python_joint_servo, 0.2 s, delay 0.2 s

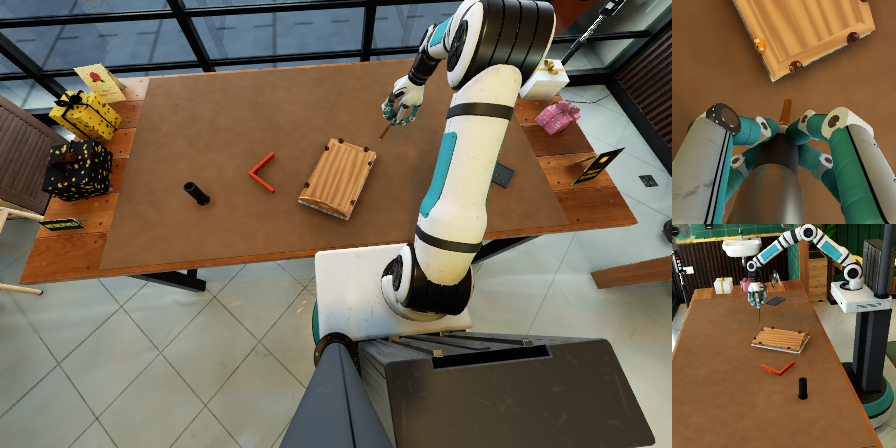R joints 14 42 84 16 60 -6, 656 -90 172, -1 24 -97, 95 -29 -9, 19, tips 0 -21 143, 16 -6 141, 9 12 140, -10 13 141, -19 -7 143. Torso joints 675. Base. Camera 1 180 836, 38 -4 -93, -10 -100 0
arm.servo_j([0.249, 0.727, 1.463, 0.275, 1.039, -0.097])
arm.gripper.move(0.019)
arm.move_thumb(0.000, -0.021, 0.143)
arm.move_index(0.016, -0.006, 0.141)
arm.move_middle(0.009, 0.012, 0.140)
arm.move_ring(-0.010, 0.013, 0.141)
arm.move_little(-0.019, -0.007, 0.143)
torso.move(0.675)
base.move(0.000, 0.000, 0.000)

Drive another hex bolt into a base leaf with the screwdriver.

arm.servo_j([0.012, 0.746, 1.404, 0.067, 1.036, 0.003])
arm.gripper.move(0.005)
arm.move_thumb(-0.001, -0.002, 0.131)
arm.move_index(-0.004, -0.001, 0.128)
arm.move_middle(-0.001, -0.003, 0.128)
arm.move_ring(0.001, -0.006, 0.125)
arm.move_little(0.008, -0.002, 0.124)
